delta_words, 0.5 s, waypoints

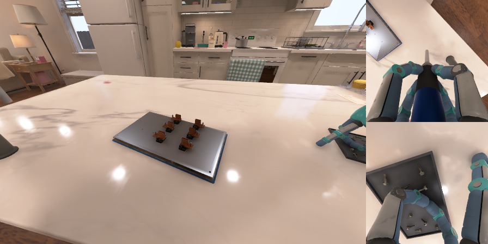R 488 256 256, 0 100 0, 6 0 100, 0, tips 0 -5 110, 85 0 117, 0 6 110, -86 0 116. L -326 -40 210, 1 100 -1, -25 -1 -97, 23, tips 0 19 122, 18 0 122, 0 -18 122, -19 0 122. Base. Camera 260, 0 56 83, 100 0 0

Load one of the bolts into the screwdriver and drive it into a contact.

R up 3 away 1 open 1t500504497i490500505m500493495r509500505 L up 1 close 15t500474484i463501469m499537468r538501465 B500500500
